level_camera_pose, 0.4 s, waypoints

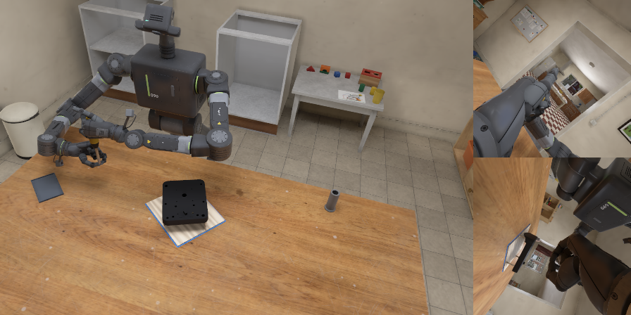R -467 970 1059, 76 20 -62, 64 0 77, 0, tips 18 40 106, 19 52 108, 6 45 63, -10 43 56, -22 42 51. L -512 760 1107, -67 -10 74, 72 18 67, 0, tips 65 -95 79, 21 -34 64, 6 -30 59, -11 -27 54, -29 -43 71. Base. Camera 1126, 5 65 76, 100 -7 0
R383742515576520438564500577000t500500500i500500500m500500500r500500500l500500500 L372690527433490574572518567000t500500500i500500500m500500500r500500500l500500500 B500500500

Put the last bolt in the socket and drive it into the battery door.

Rt504517488i503485490 L372690527433491574572518567001t498500500i500499498m500497499r500498496l500500498
